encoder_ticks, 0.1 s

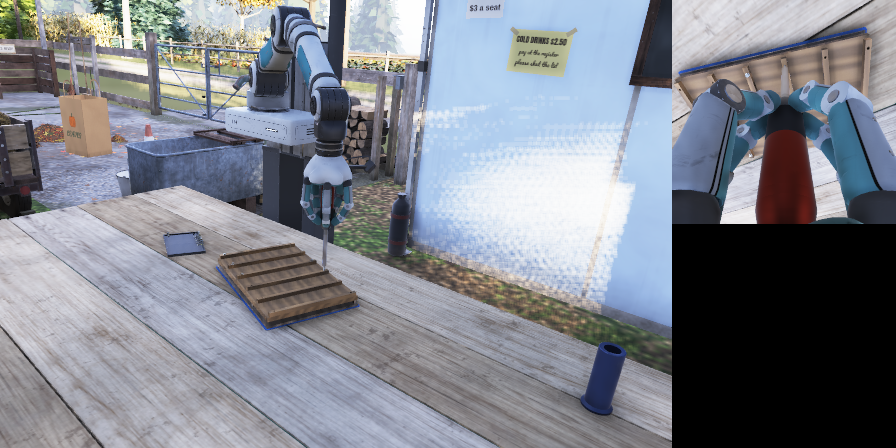R joints -58 58 60 1 63 54, 420 595 925, -2 0 -100, 100 7 -2, 20, tips 0 -19 145, 18 -5 146, 11 15 145, -10 14 145, -16 -5 146. Torso joints 716. Base. Camera 1209 1268 1293, -73 -59 -34, -65 76 5
1383,2709,2731,2056,2760,2661,20,0,-19,145,18,-5,146,11,15,145,-10,14,145,-16,-5,146,716,0,0,2048

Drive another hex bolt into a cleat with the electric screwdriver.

1384,2709,2730,2057,2760,2660,5,3,-1,134,-9,8,124,-3,-9,127,7,-8,126,5,2,132,716,0,0,2048
